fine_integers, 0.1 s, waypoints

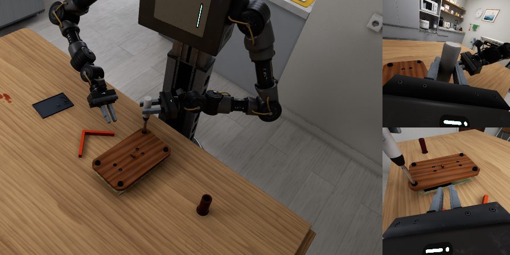R 429 -102 116, 49 77 -41, 87 -46 17, 16. L 382 13 210, 67 -74 -4, -74 -67 0, 30. Base. Camera 1307 457 1250, -66 -17 -73, -42 89 17
42923,-10174,11571,-19306,-13068,-13810,1586,38181,1325,20992,17610,-7876,16961,3031,0,0,0

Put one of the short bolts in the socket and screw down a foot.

42536,-13714,10407,-19443,-15279,-12801,1886,38190,1322,20388,17617,-7865,16981,0,0,-3,-13
